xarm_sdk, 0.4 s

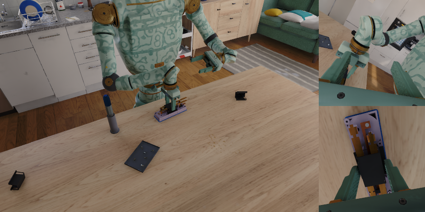R 352 -41 815, -1 -1 -100, -100 -8 1, 45. L 330 131 997, 0 -100 1, -94 1 35, 73. Base. Camera 1122 -447 1517, -71 31 -63, 44 90 -5
right.set_servo_cartesian([352.0, -41.2, 815.1, 179.5, -0.3, -85.4])
right.set_gripper_position(345)
left.set_servo_cartesian([330.3, 131.3, 996.8, 88.7, -69.8, 1.0])
left.set_gripper_position(560)
base.move(0.0, 0.0, 0.0)

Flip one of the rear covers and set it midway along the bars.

right.set_servo_cartesian([352.3, -41.1, 848.0, 179.5, -0.3, -85.4])
